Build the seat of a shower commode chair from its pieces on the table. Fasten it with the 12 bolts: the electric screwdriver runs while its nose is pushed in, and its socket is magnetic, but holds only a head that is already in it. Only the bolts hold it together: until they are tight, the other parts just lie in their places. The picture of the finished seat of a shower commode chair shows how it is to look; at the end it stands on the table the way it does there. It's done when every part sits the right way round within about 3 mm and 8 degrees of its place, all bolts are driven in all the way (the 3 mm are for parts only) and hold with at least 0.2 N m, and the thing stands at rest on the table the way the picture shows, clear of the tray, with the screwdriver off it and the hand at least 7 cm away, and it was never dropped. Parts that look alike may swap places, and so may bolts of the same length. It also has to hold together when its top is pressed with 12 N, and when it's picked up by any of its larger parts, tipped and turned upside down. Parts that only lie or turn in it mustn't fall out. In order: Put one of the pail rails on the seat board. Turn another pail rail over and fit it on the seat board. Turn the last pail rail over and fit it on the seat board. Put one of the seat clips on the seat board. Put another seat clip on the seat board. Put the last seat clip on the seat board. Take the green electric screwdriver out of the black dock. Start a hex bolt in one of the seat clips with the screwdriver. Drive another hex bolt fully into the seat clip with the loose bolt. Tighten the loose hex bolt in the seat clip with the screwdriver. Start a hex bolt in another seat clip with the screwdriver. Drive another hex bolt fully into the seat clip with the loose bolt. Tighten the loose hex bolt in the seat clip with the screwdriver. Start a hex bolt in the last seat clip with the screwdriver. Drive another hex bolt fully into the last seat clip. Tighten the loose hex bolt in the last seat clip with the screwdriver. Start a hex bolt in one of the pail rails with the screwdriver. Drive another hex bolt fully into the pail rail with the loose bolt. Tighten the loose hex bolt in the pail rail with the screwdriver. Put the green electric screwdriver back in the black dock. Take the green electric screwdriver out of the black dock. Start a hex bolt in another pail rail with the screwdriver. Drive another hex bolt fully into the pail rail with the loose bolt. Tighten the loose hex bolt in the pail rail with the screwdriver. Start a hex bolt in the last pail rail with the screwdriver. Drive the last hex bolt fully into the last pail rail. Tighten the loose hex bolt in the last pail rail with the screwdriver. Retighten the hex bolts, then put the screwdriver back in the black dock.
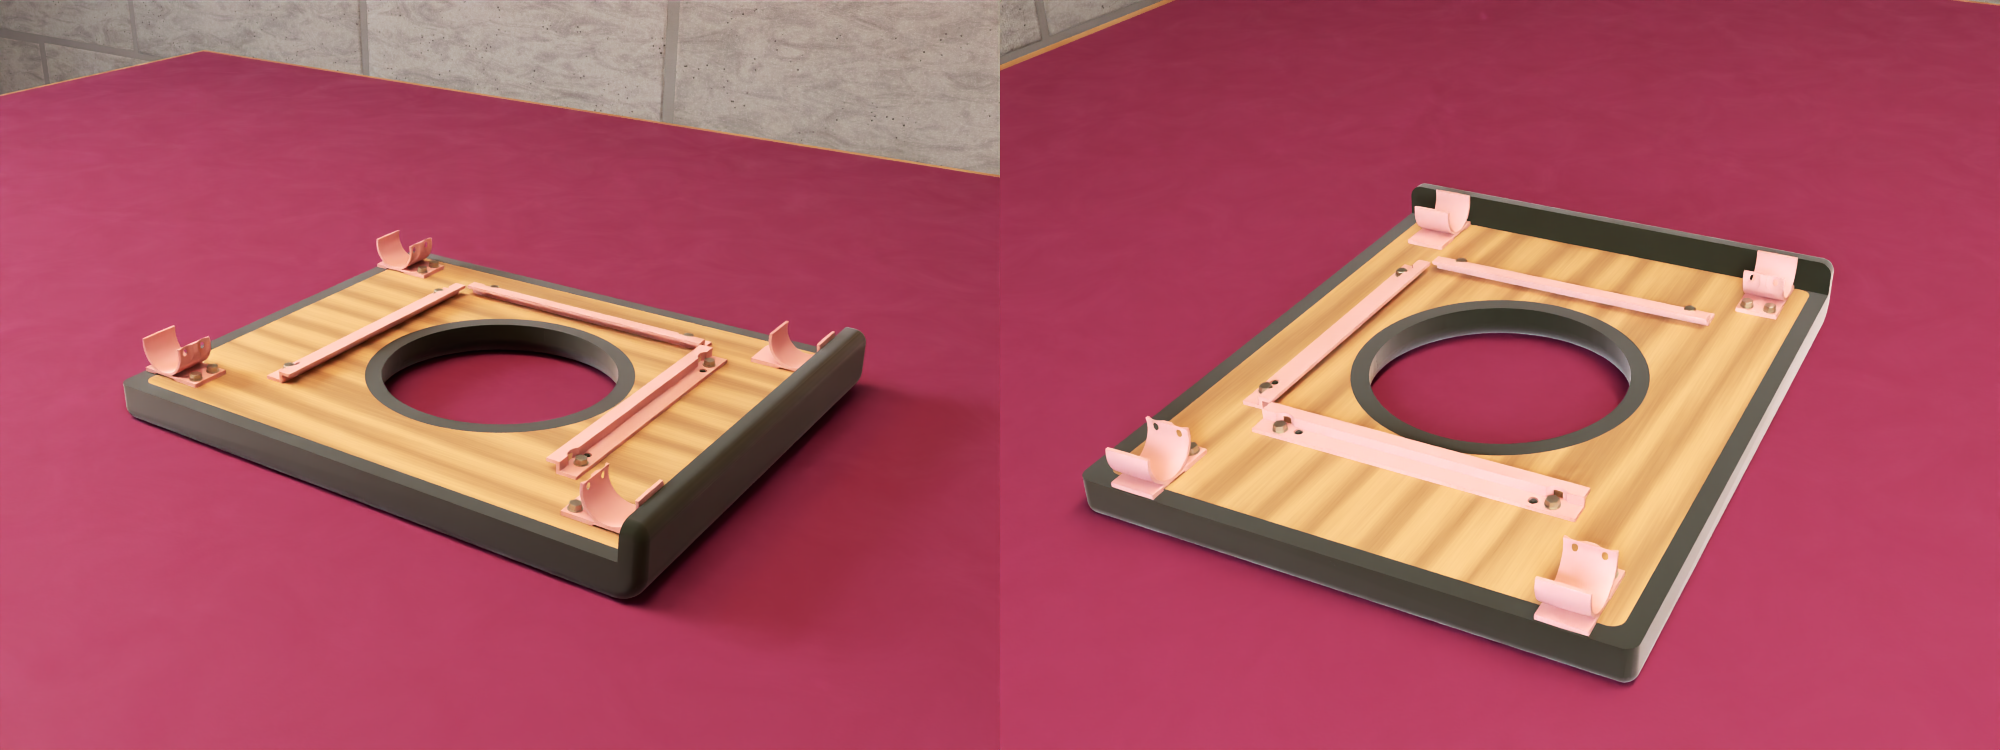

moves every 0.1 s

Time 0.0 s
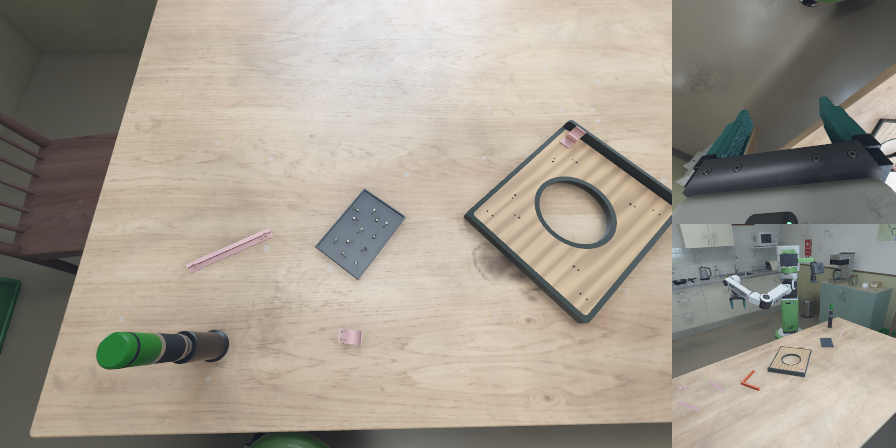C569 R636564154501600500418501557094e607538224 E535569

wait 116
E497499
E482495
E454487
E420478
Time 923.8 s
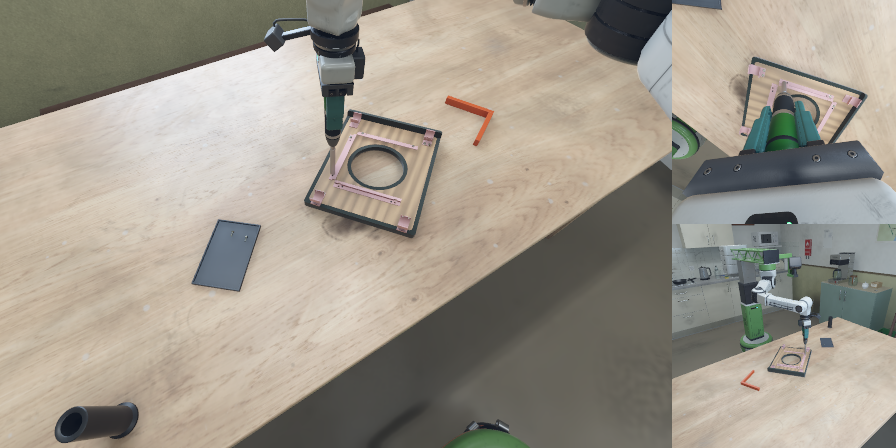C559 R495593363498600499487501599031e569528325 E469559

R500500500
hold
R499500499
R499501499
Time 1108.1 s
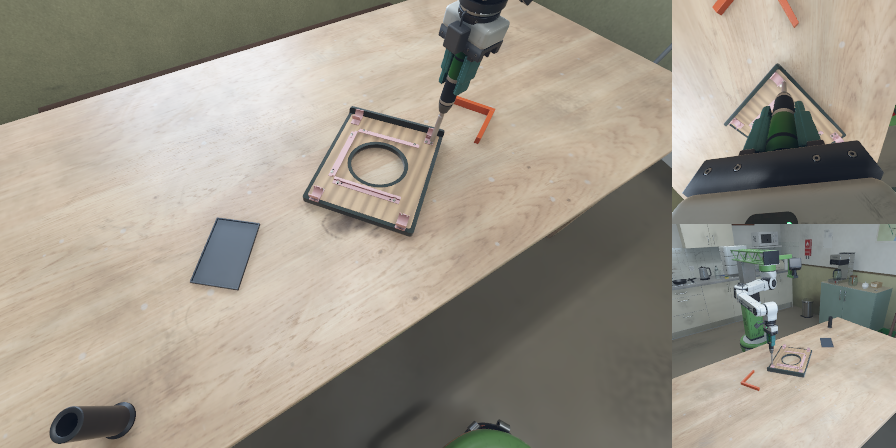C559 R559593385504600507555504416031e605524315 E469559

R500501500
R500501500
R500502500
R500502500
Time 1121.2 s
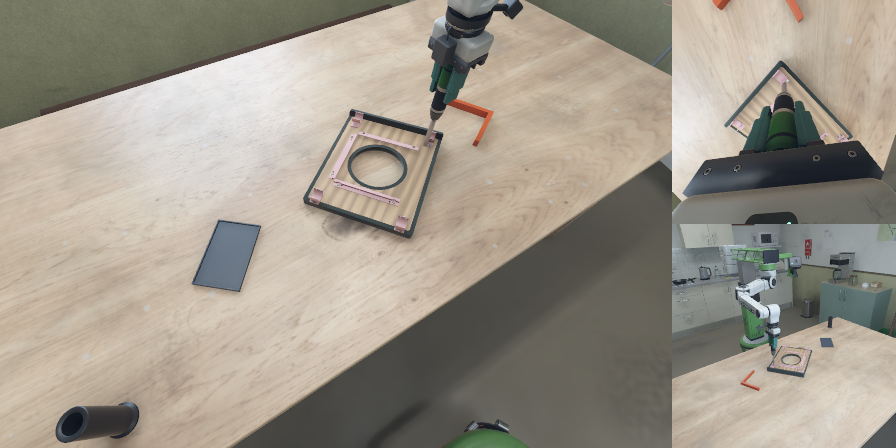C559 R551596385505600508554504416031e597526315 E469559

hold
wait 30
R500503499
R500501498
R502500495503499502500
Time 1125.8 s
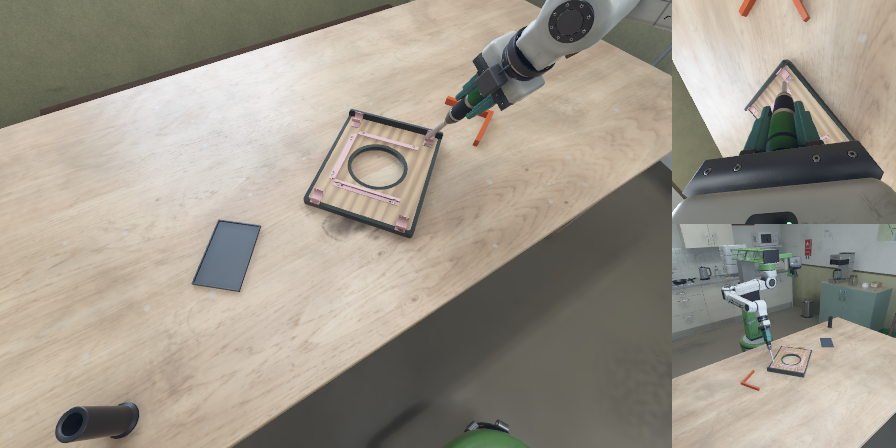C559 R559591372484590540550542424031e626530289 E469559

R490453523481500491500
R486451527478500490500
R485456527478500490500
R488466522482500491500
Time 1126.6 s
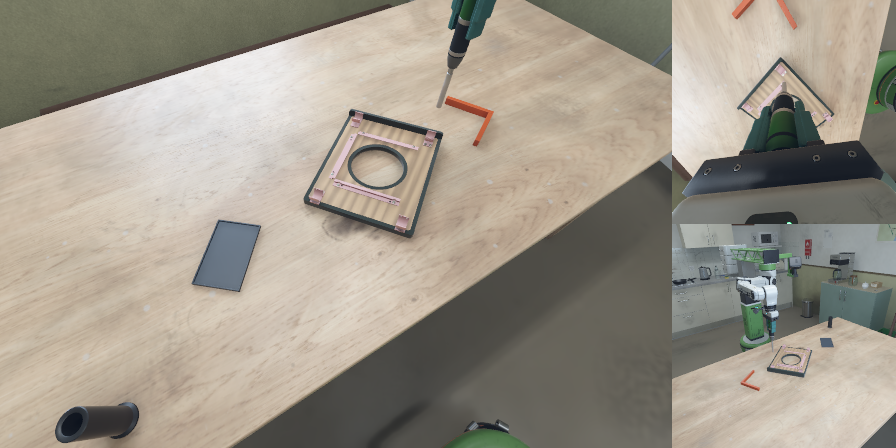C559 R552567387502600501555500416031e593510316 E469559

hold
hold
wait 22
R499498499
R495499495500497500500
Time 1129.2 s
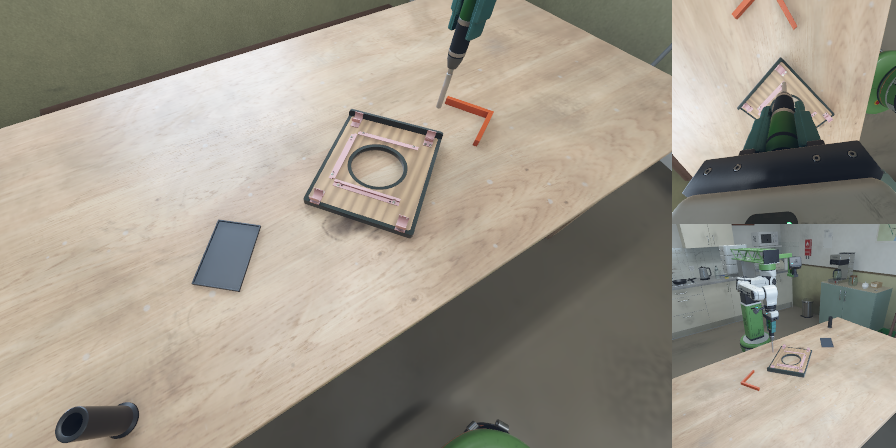C559 R551567386502600501555500416031e593510316 E469559

R490499489500492500500
R481498480500486500500
R472497471499481500500
R465498464499477500500
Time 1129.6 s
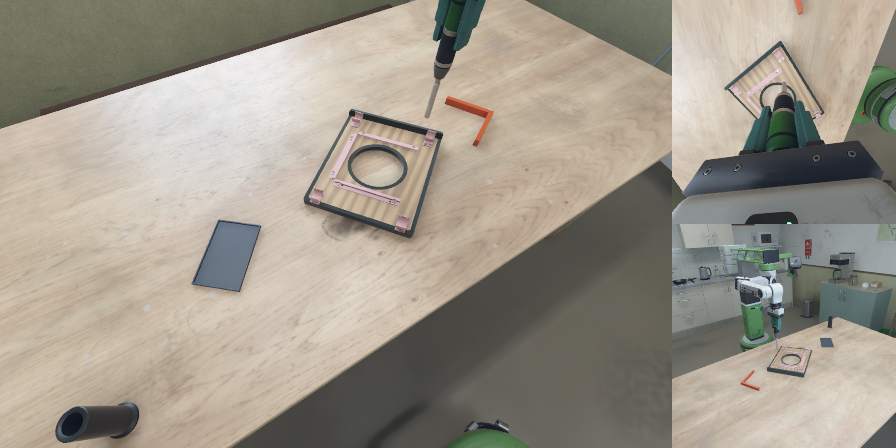C559 R542567377502600501572499431031e595509315 E469559

R461499460500475501500
R460498459500474501500
R460498459499474500500
R459498459499474500500
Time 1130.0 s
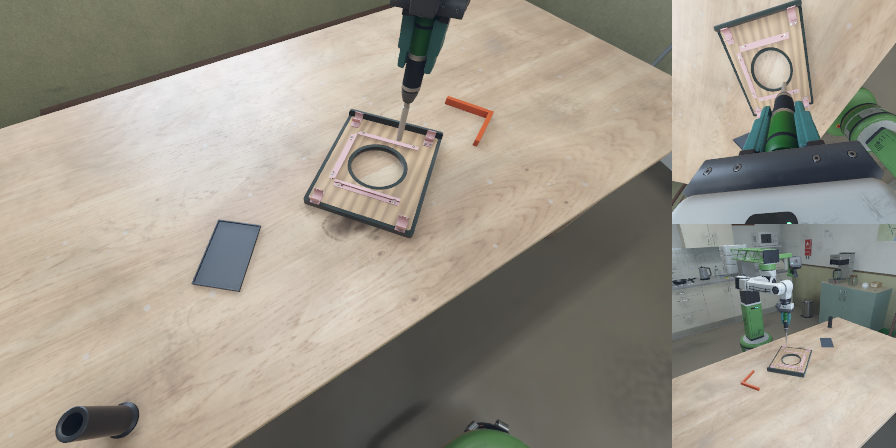C559 R525567360501600502593499463031e595508315 E469559

R459498459500474500500e487502507
R461497458500474500500
R461498458499474500500
R460498458499474500500
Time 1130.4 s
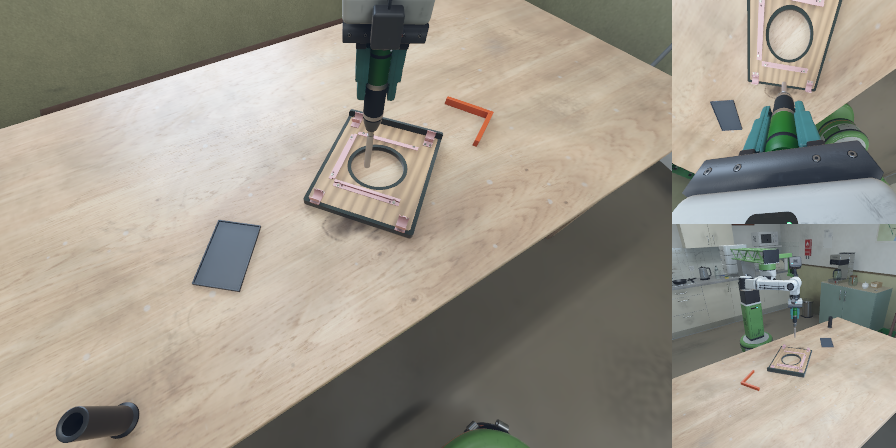C559 R508566342501600502600499501031e588509318 E469559

R460498459500474500500
R460499460500474500500
R461500460500474500500
R461500460499474501500
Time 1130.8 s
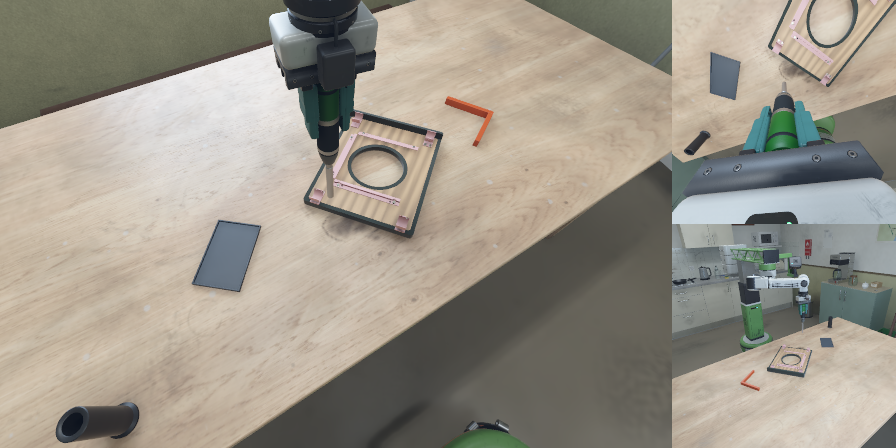C559 R491567325500600502592499539031e575508322 E469559

R462500459499474501500
R462500459500474500500
R462500458500474500500
R462499458500474500500
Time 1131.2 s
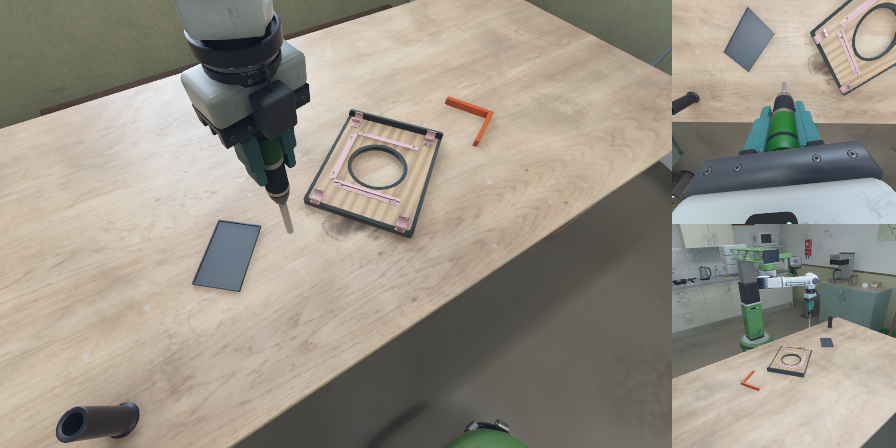C559 R475567308499600501571500571031e558508325 E469559

R462499458500474500500
R460499458500474501500
R459500459500474501500e448507494
R459499460500474500500
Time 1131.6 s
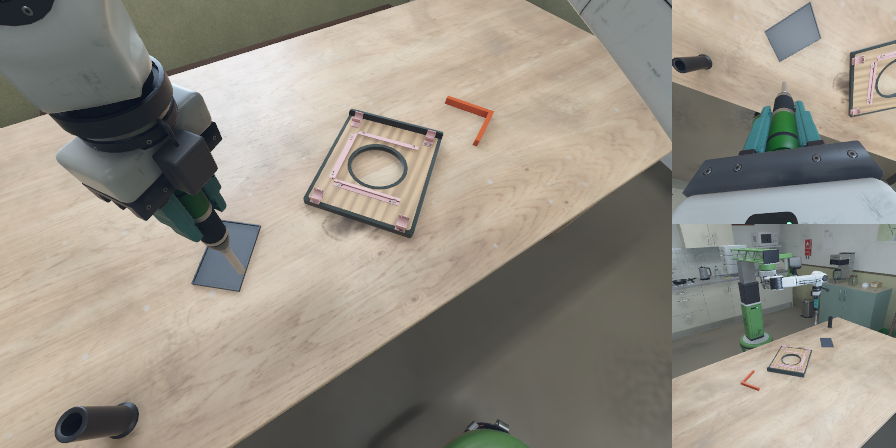C559 R457567290498600501538500592031e536509324 E469559

R459498460500474500500
R460497459500474500500
R461499458500474500500
R461498458499474501500
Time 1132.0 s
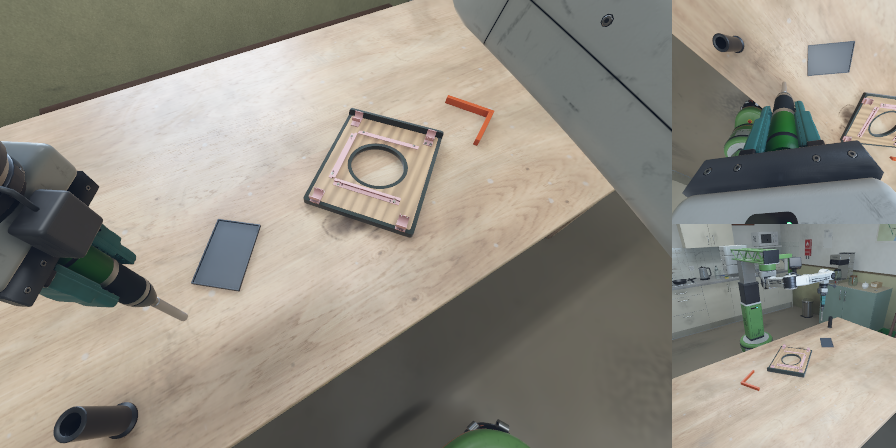C559 R440566272499600500501500600031e513510317 E469559

R461498457499474501500
R461499458500474501500
R462499459500475500500
R464499462500477500500
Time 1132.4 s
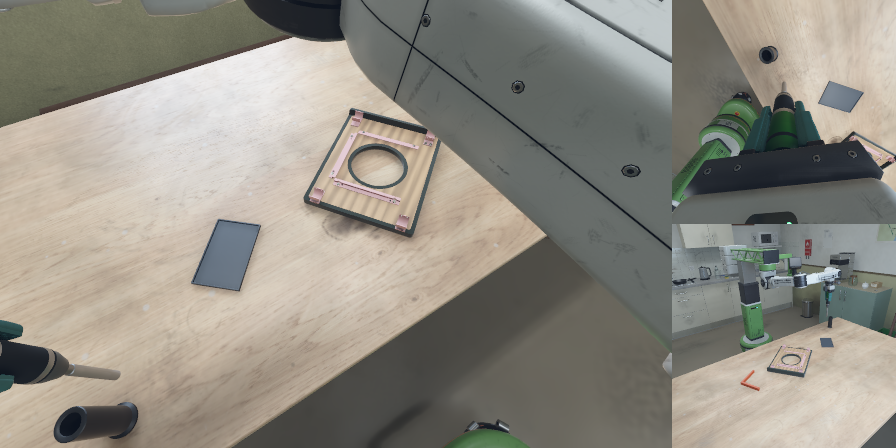C559 R424566255499600499464501593031e494511305 E469559

R468499466500479501500
R477498476500485501500
R487498487500491501500
R494498495
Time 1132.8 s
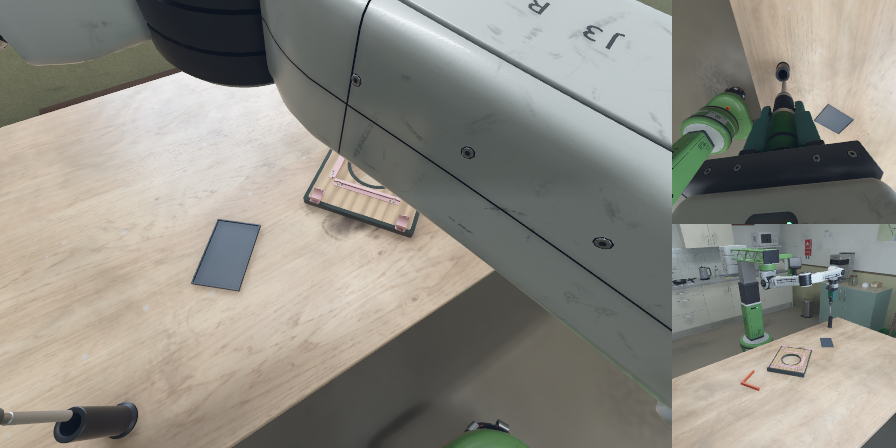C559 R415566246499600499446500584031e483512295 E469559

hold
R500498500500500500500
hold
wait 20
R498502499
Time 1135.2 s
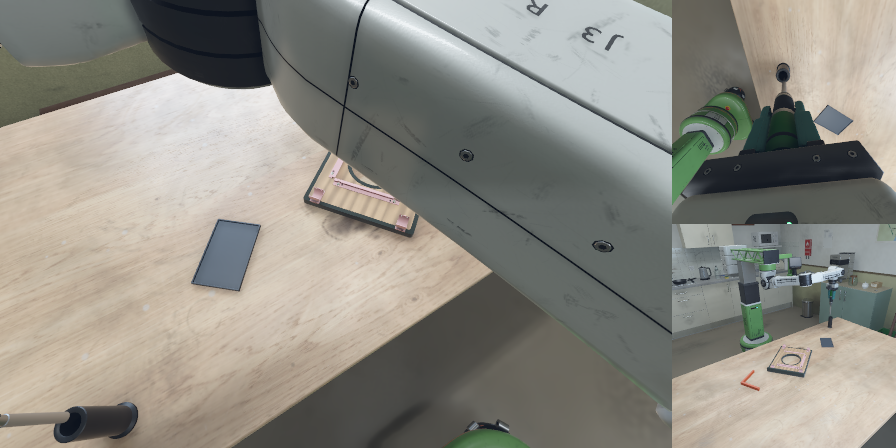C559 R415566246498600499446500584031e483512295 E469559

R495507497
R494510495
R494511494
R496513497
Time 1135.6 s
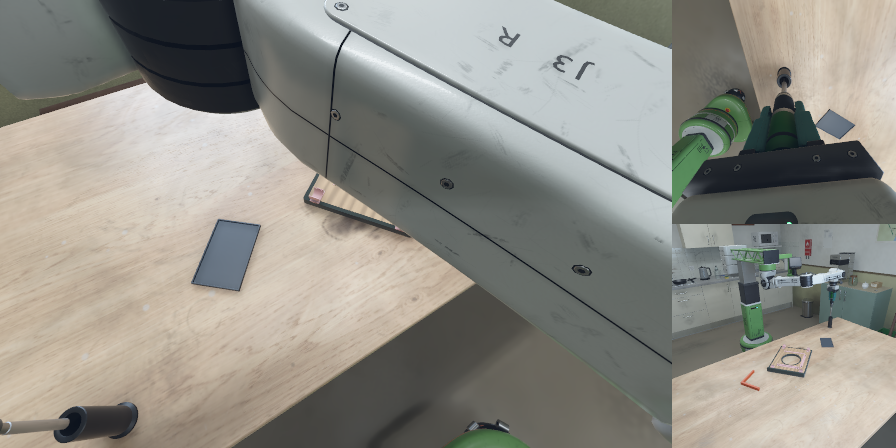C559 R412571244499600499446500584031e481514293 E469559

R499514499
R500518500
R500523500
R500527500
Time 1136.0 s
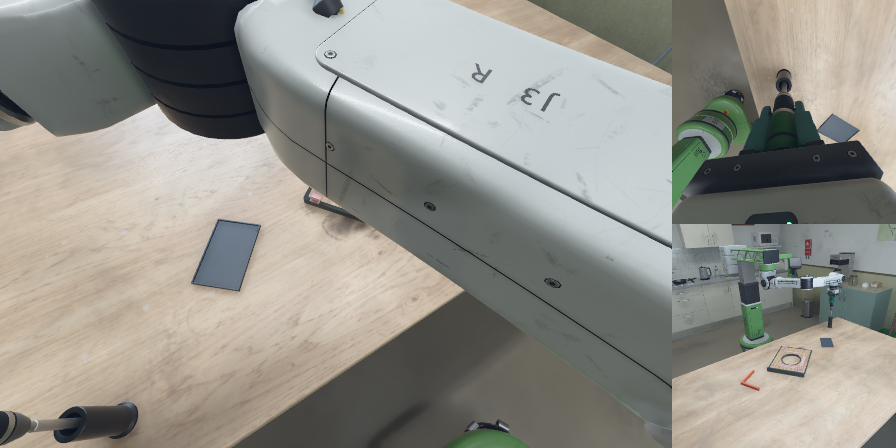C559 R412580244499600499446500584031e480518293 E469559

R500527500
R501526499
R501524499
R501519499
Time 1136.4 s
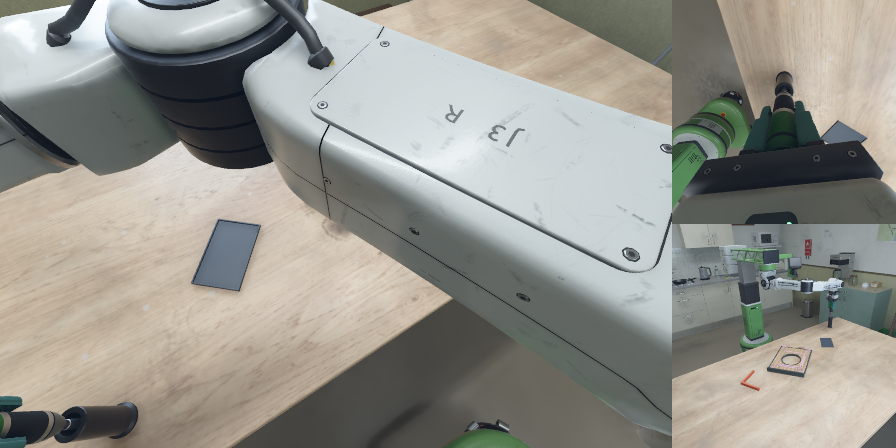C559 R412591244499600499446500584031e480525293 E469559

R500513500
R500508501
R501506501
R500505500
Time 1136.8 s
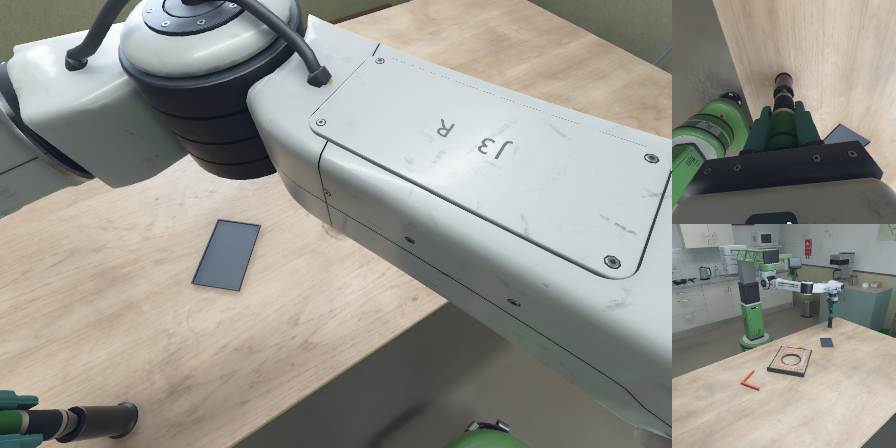C559 R412596244498600499446500584031e480527293 E469559

R500506499
R500505499
R500503500
hold
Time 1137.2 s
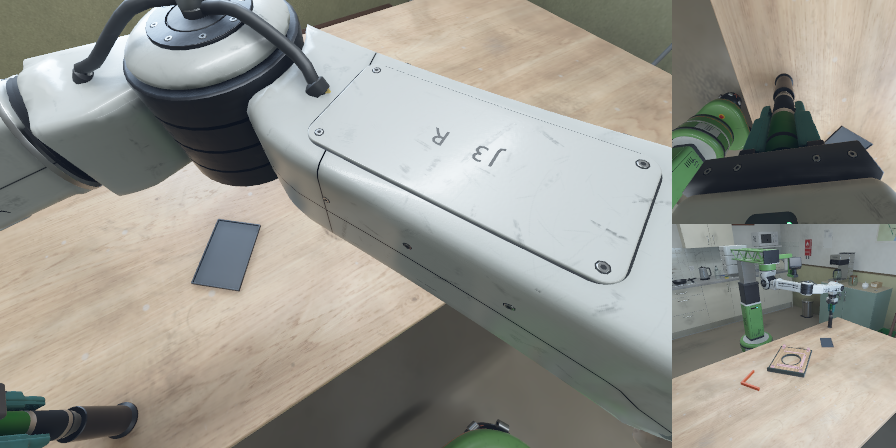C559 R412598244498600499446500584031e480529292 E469559

hold
R501499500
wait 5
R500499500500500500524
hold
hold
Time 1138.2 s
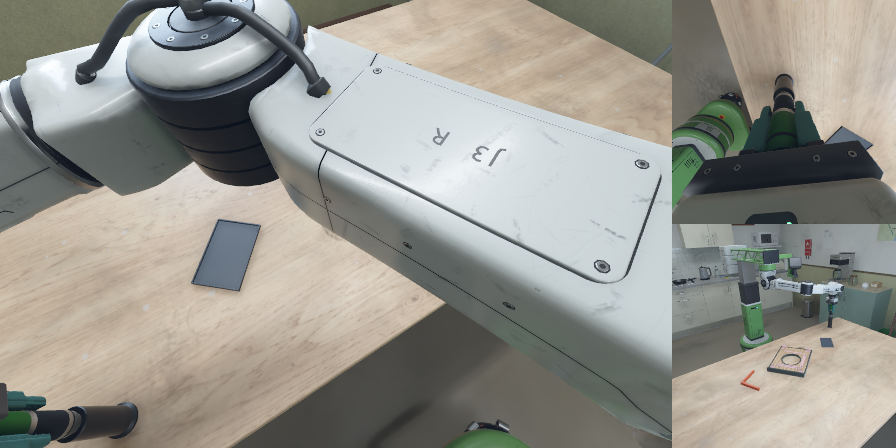C559 R412598244498600498446501584033e480529292 E469559

hold
hold
hold
hold
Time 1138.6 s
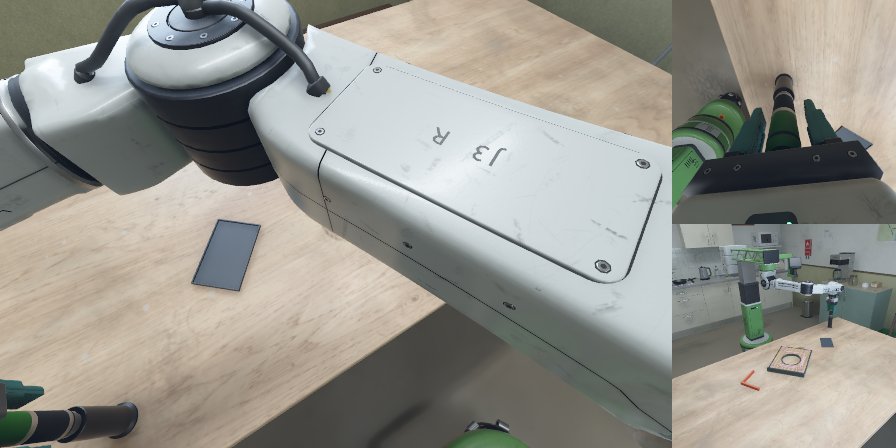C559 R412598244498600498446500584055e480529292 E469559

R500497500
R500493500
R500483500
R501473499
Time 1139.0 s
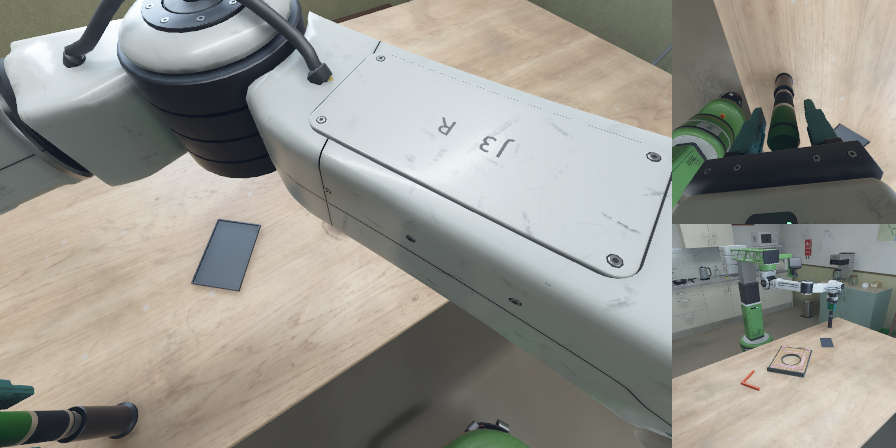C559 R412593244498600498446500584055e480527293 E469559

R501465499
R500461500
R500461501
R500464501
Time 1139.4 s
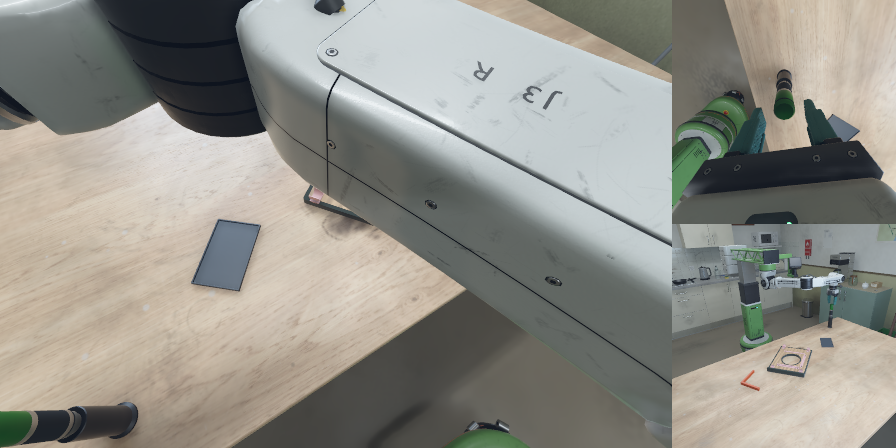C559 R412577244498600498446500584055e480518293 E469559

R500472501
R500481500
R501490499
hold
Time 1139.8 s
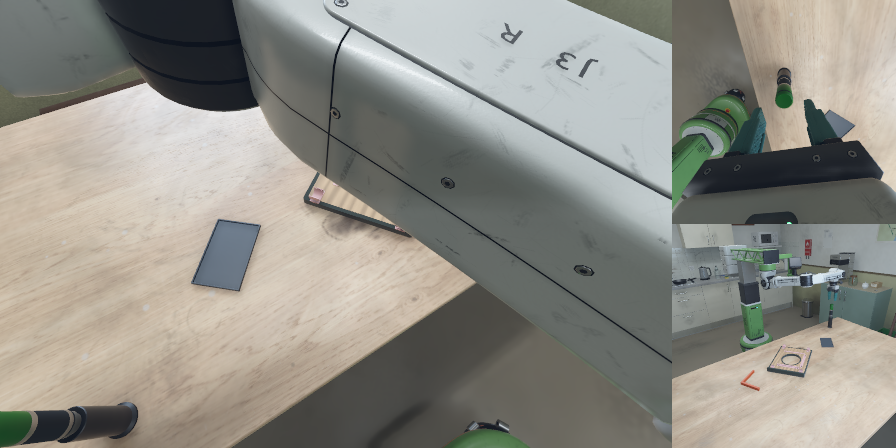C559 R412570244498600498446500584055e481513293 E469559

R500499500
hold
hold
hold
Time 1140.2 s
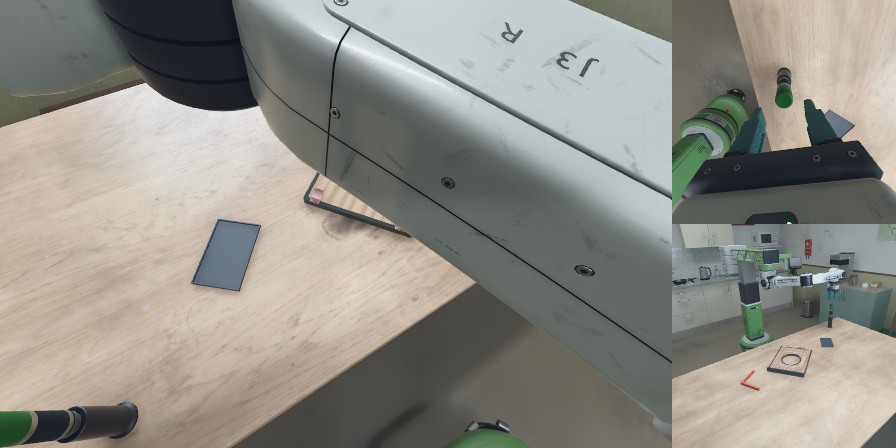C559 R412570244498600498446500584055e481513293 E469559

hold
hold
hold
hold
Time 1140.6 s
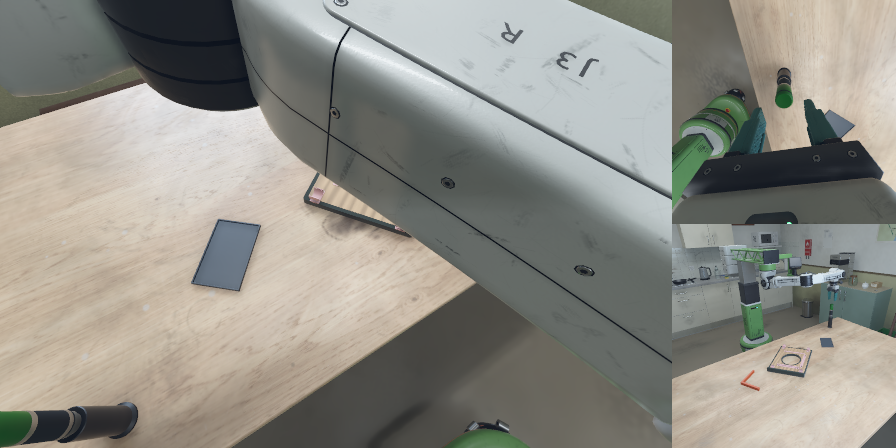C559 R412570244498600498446500584055e480513293 E469559

hold
hold
hold
hold
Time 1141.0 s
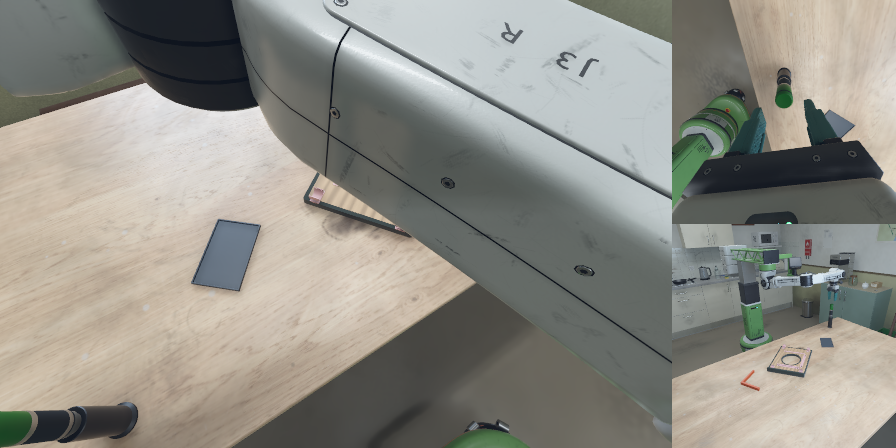C559 R412570244498600498446500584055e480513293 E469559

done
